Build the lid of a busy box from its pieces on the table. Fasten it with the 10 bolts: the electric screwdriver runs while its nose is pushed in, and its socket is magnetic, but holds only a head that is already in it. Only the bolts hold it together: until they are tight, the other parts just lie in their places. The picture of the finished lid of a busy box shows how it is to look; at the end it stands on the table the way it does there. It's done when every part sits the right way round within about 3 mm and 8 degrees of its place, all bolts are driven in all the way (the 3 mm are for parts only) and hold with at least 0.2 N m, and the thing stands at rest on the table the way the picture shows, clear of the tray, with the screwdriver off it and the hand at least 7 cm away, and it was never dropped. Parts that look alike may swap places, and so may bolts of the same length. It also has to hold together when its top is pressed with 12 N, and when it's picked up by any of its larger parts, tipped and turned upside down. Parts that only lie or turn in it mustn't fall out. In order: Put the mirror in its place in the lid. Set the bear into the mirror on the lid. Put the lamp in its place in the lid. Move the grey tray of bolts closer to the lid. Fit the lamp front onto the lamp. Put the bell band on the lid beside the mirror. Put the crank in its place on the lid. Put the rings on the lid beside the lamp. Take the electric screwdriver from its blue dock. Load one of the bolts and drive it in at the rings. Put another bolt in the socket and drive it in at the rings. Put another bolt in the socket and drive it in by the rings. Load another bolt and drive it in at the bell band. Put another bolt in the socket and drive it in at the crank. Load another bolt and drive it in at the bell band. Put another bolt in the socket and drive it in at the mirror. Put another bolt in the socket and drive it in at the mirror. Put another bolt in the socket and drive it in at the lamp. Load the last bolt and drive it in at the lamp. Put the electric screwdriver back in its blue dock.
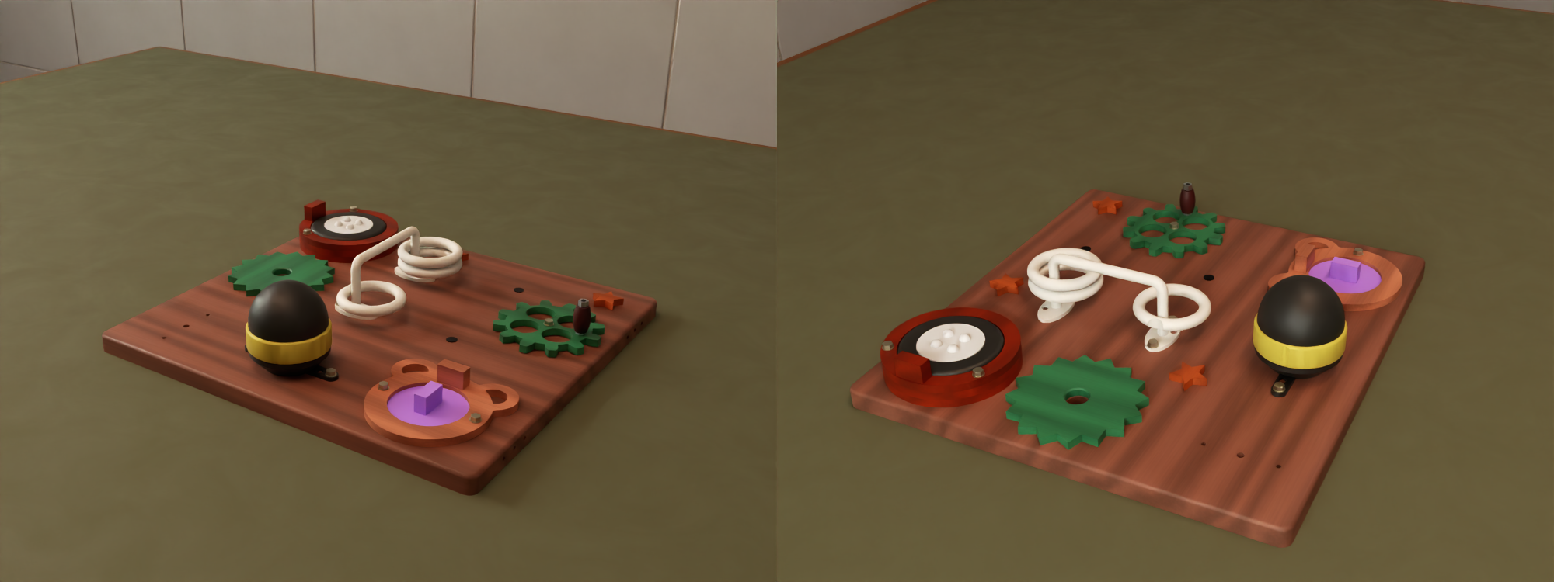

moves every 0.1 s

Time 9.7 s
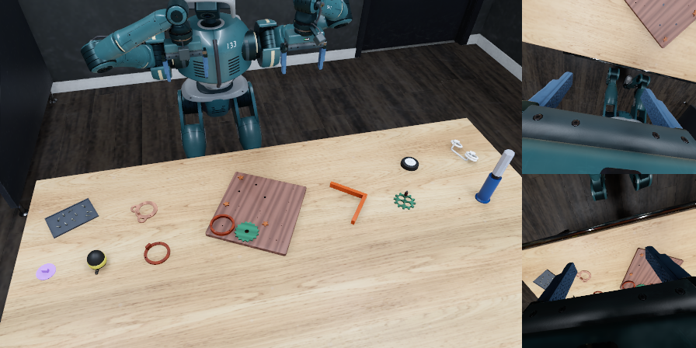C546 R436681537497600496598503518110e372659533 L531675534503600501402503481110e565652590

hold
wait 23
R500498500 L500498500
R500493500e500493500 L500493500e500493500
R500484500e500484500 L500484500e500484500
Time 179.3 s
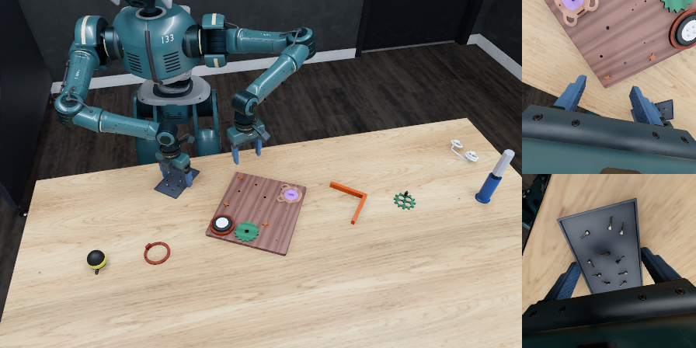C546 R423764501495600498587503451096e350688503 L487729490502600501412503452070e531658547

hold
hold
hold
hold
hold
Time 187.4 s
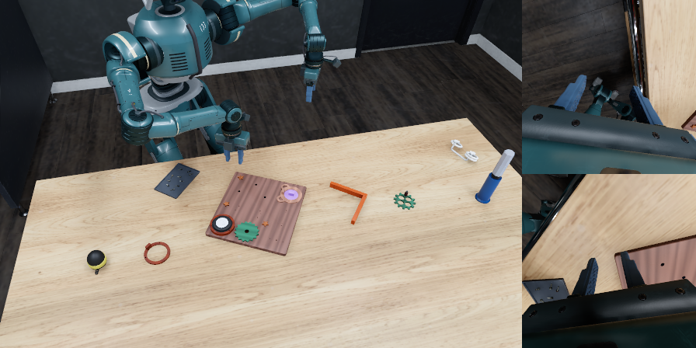C546 R472752511496600497592502462037e410680472 L545729578501600503471503404070e537658651

R470499460500525501500
R470499458500525500500
R470500458500526500500
R471501458500526500500
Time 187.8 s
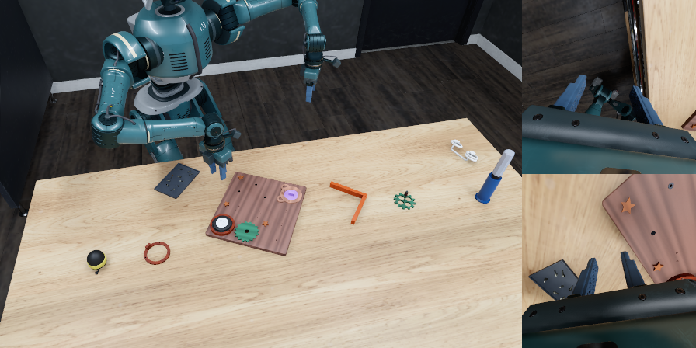C546 R460752493496600499571503430037e391679468 L545729578501600503471503404070e537658651

R471502459500525500500e463495498
R470502457500525501500
R470500456500525501500
R471498457500525500500
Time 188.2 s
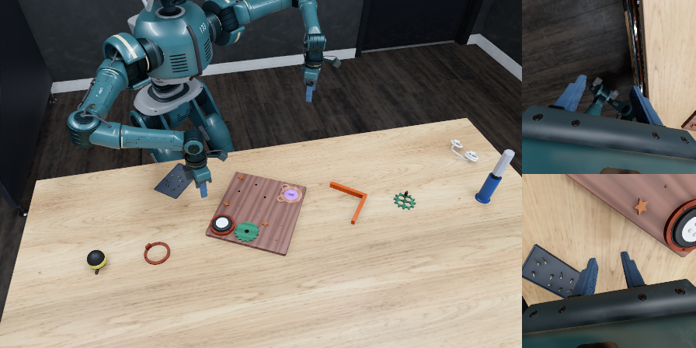C546 R449752474495600501540503408037e375678468 L545729578501600503471503404070e536659651

R471499458500526500500
R471500458500525500500
R471501459500525500500e479496505
R470501459500525500500
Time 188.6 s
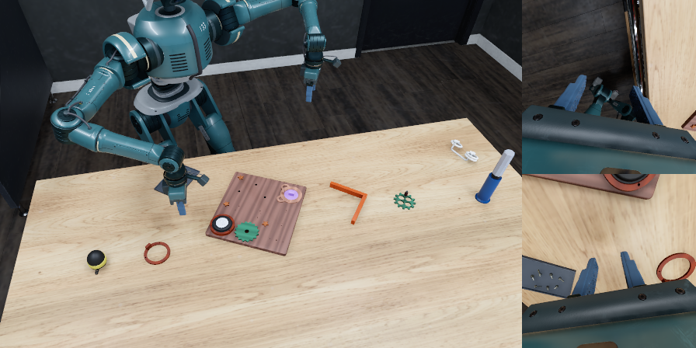C546 R437752454497600503502504400037e364677470 L545729578501600503471503404070e537658651

R470501459500525500500
R471501459500525501500
R473501459499525501500
R473501459499524500500
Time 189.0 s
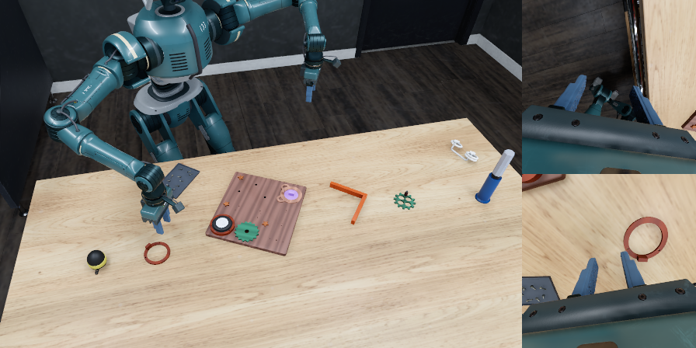C546 R426752437497600504469503405037e359677471 L545729578501600503471503404070e537658651

R476502466500520500500
R481503474500516500500
R489504484499510500500
R495505492499505500500
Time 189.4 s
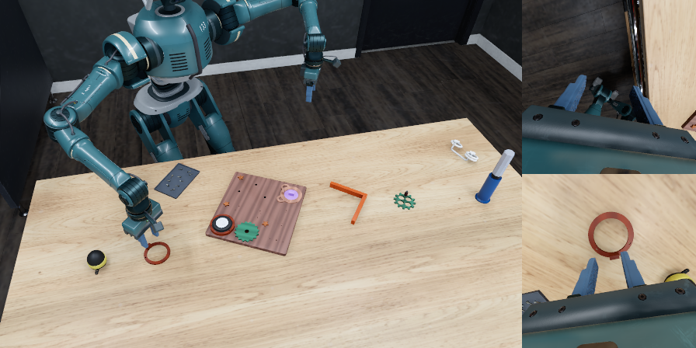C546 R418753425499600505447504415037e358678472 L545729578501600503471503404070e537658651

R498504497
hold
R500500500500500500500
hold
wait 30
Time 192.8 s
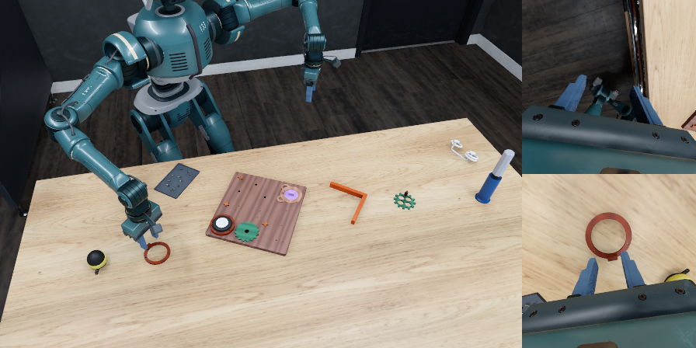C546 R417754424499600505445503416037e359678471 L545729578501600503471503404070e537658651

R498502500
R496504501
R494508502500501500500
R494512502
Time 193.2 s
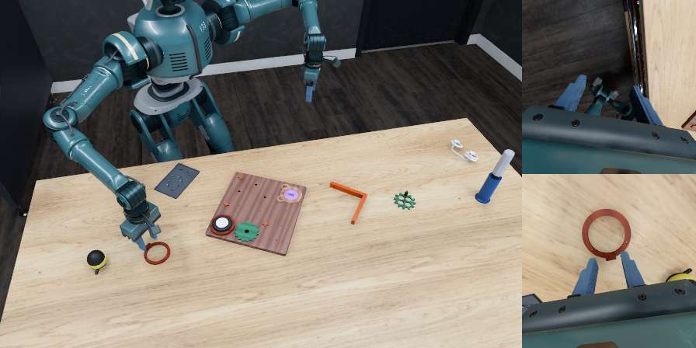C546 R415757424499600505445503417037e358678472 L545729578501600503471503404070e537658651

R495514501
R497512500
R499509500
R500505500500501500500
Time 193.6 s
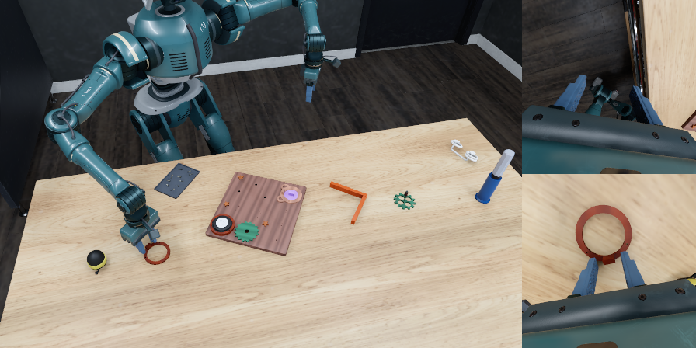C546 R414761425499600505445503417037e358680472 L545729578501600503471503404070e537658651

hold
hold
R500500500500500500463
hold
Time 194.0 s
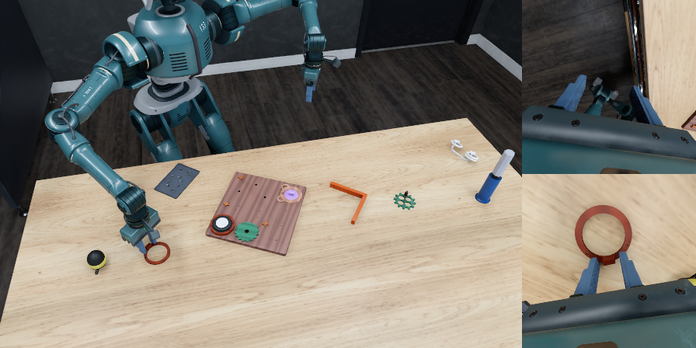C546 R414762425499600505444503417029e358680472 L545729578501600503471503404070e537658651

hold
hold
hold
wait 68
R500496500
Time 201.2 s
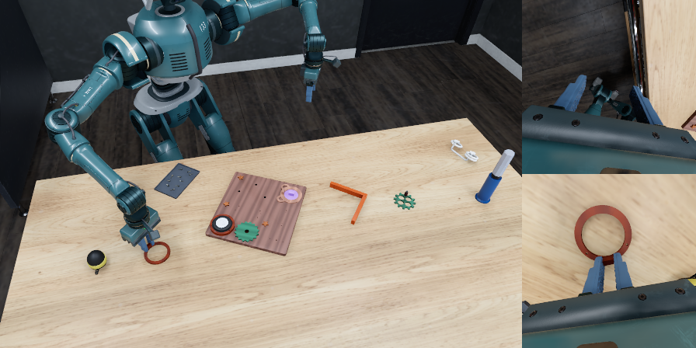C546 R414762425499600505444503417017e358680472 L545729578501600503471503404070e537658651

R500491500
R500483500500499500500
R501477501500498500500
R505475501500494500500e499489500
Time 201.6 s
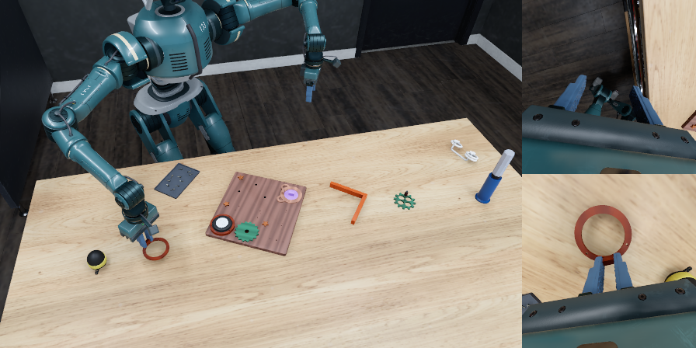C546 R415755425499600505445503416017e356678472 L545729578501600503471503404070e537658651

R511476502500489501500 Le500500500
R520484504500482500500e510495496
R526492506500475500500
R529496506500471500500
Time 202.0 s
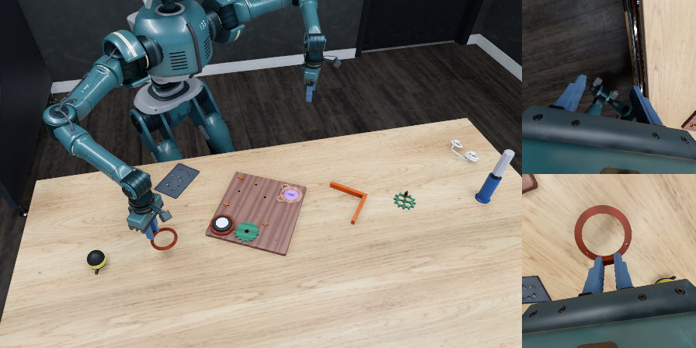C546 R422748427498600504469503405017e360675471 L545729578501600503471503404070e537657650

R530499506500469500500
R531499506500469500500
R532499506500469500500
R532500505500469500500
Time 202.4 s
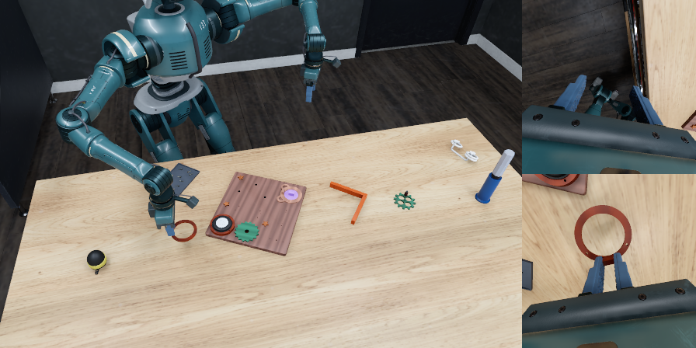C546 R435747432496600503516503401017e370677469 L545729578501600503471503404070e537657650

R531500505500469500500
R531500506500468500500
R532500507500468499500
R532500506500469499500e526498499
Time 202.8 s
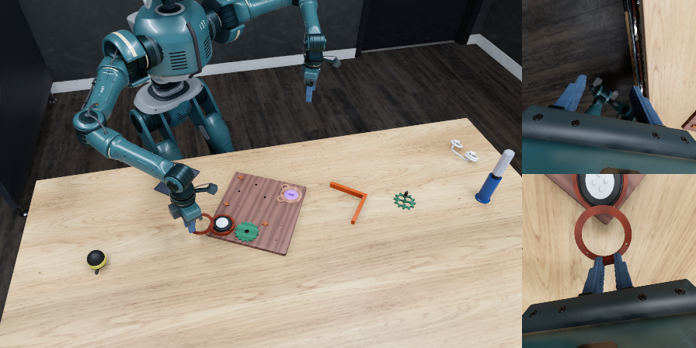C546 R448747435495600501560503420017e381678467 L545729578501600503471503404070e537657650

R531500506500469500500
R530500505499470500500
R529503505500472500500
R523508503500478500500
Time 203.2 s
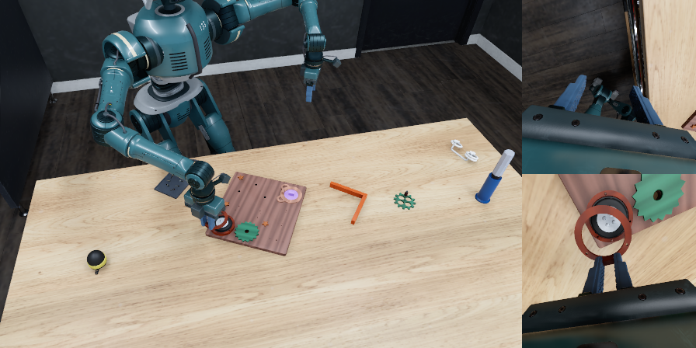C546 R459748438495600498588503453017e393678468 L545729578501600503471503404070e537658651

R517511502500484500500
R508511501499491500500
R502509500
R500505499500499499500
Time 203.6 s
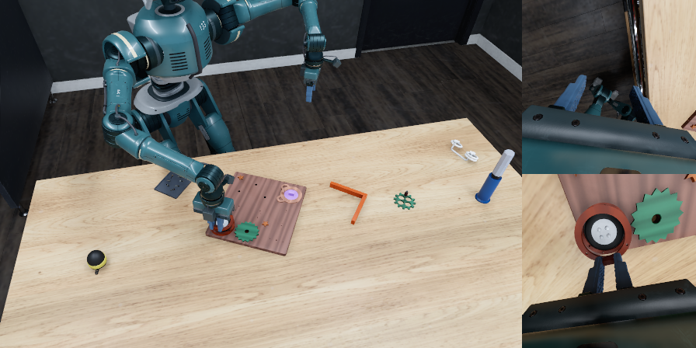C546 R463752439495600497595503468017e398680469 L545729578501600503471503404070e537658651

hold
hold
hold
hold
hold
hold
R500500500
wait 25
R500500500500500501500
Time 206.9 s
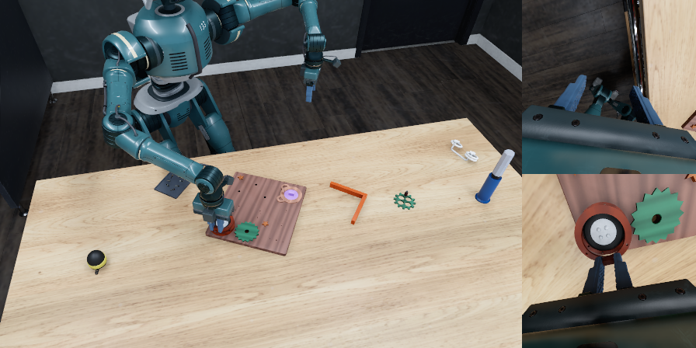C546 R463753439496600497595503468017e398680469 L545729578501600503471503404070e537658651

R501500501
R501501501
R501503501
R501505501
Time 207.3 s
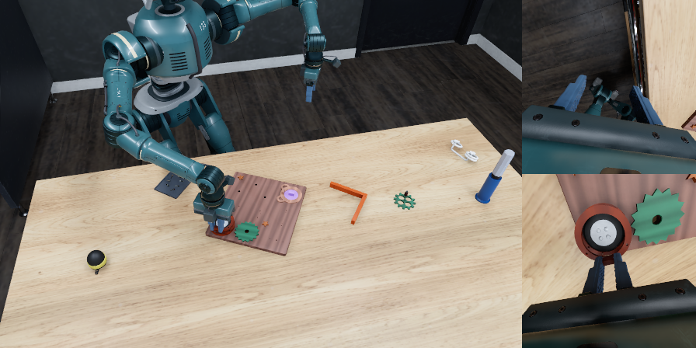C546 R463753439495600497595503468017e399681469 L545729578501600503471503404070e537658651

R501506501
R501506501
R501506501
R500505500
